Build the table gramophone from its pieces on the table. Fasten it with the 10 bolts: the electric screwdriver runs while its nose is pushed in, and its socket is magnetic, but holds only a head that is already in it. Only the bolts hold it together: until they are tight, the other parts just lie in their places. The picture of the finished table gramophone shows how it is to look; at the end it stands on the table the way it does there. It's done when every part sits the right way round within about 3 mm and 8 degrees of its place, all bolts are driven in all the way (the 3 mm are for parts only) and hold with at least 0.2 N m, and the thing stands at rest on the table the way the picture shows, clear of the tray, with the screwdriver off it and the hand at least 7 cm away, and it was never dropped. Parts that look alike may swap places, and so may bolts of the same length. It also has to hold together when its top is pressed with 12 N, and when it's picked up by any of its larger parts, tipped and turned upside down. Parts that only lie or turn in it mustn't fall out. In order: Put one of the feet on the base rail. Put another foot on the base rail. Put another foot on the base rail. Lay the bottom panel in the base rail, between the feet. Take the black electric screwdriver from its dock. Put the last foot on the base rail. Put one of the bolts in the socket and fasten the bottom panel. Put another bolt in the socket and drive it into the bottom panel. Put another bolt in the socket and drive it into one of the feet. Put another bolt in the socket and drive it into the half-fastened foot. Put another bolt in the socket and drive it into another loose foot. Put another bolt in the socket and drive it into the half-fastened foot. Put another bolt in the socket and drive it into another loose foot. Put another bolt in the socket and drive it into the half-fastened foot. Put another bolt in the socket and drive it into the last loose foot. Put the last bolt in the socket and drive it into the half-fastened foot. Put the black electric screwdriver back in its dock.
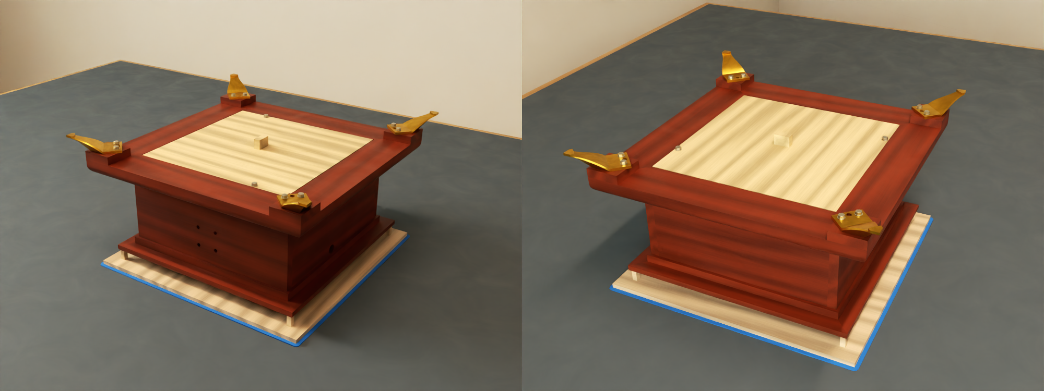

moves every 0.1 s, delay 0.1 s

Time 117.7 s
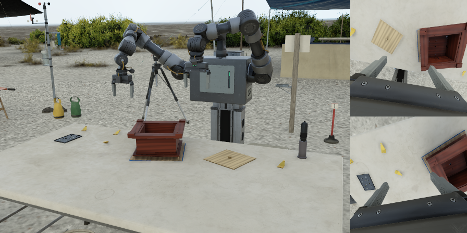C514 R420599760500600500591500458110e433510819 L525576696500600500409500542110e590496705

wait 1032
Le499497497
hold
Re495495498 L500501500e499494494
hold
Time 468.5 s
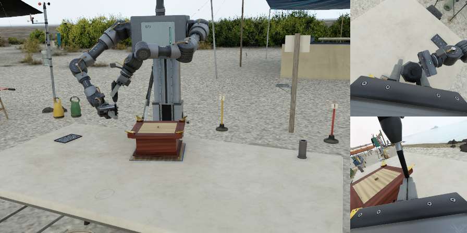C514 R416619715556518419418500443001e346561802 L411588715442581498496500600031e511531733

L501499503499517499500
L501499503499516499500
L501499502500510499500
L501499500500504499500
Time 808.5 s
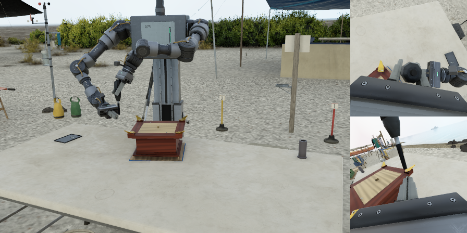C514 R416619715556518419418501443002e347563806 L415584710451581468445501584031e509531733

L494501509500497500500
L498503504500498500500
L499503502
L500501501
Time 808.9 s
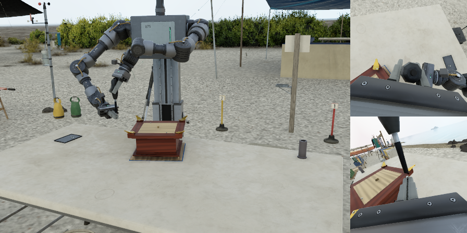C514 R416619715556518419418501443002e347563806 L412584713452581465442500581031e507533735

hold
hold
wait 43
L501500501
L501502501e501498499
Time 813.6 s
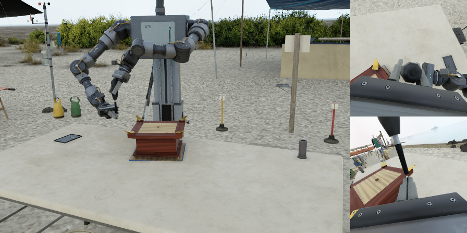C514 R416619715556518419418501443002e347563806 L412584713452581466442500581031e507533735

L501504501
L501503501
L501503501
hold
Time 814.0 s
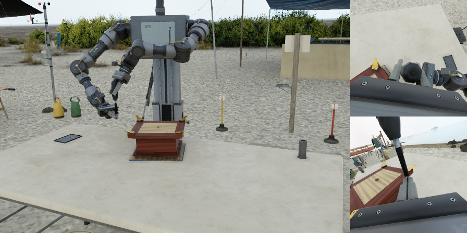C514 R416619715556518419418501443002e347563806 L412586713452581466442500581031e507533735

L500501500
L500500499
L501500499500498500500
L502499500500495500500
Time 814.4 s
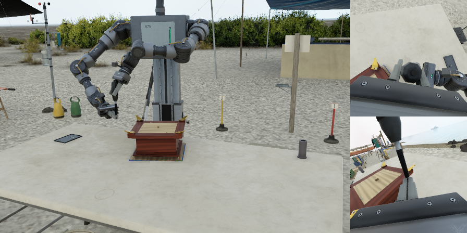C514 R416619715556518419418500443002e347563806 L412587713452581466442500581031e507533735

L503499501499493500500
R500499501 L502499502499493500500
L500500501500498499500
L498500501501505499500
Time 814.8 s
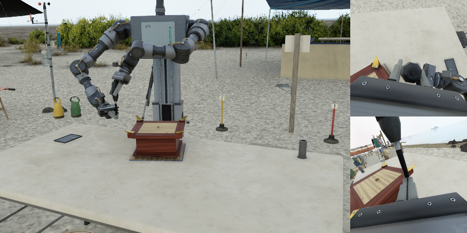C514 R416619715556518419418501443002e347563806 L413587713455580461435500576031e506534736

L498500501501512499500
L499500501500516500500
L501500501500512500500
hold
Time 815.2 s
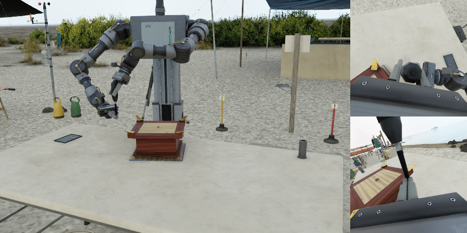C514 R416619715556518419418500443002e347563806 L412587713450581470448500585031e509533734

L502499500500495500500
L501499500500489500500
L501499500500490500500
hold
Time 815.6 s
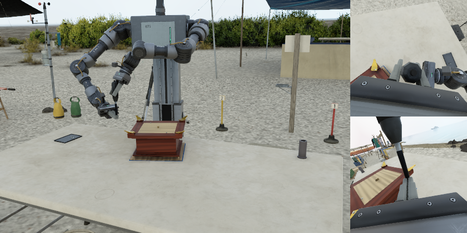C514 R416619715556518419418500443002e347563806 L412587713452581466442500582031e507534735

L501500500
hold
hold
hold
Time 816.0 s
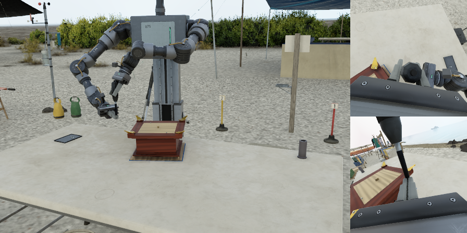C514 R416619715556518419418500443002e347563806 L412587713453581465441500580031e507534735

hold
hold
hold
hold
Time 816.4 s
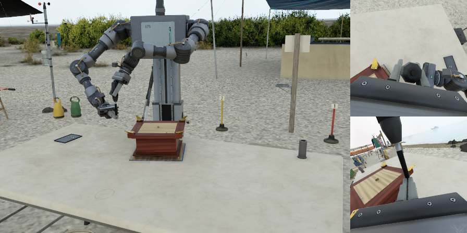C514 R416619715556518419418500443002e347563806 L412587713453581465441500580031e507534735

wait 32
R500500500500500500514
R500500500500500500510
hold
hold
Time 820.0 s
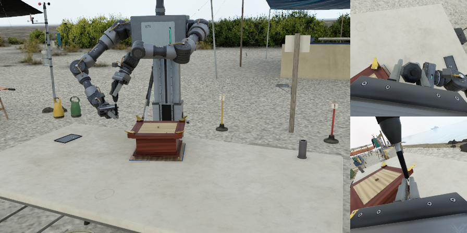C514 R416619715556518419418500443014e347563806 L412587713453581465441500580031e507534735

R499501503500500500505 L501497499
R495503506 L503495498500501500500
R488507512504501498500 L508494492500503500500
R478511521511503496500 L516495485500506500500
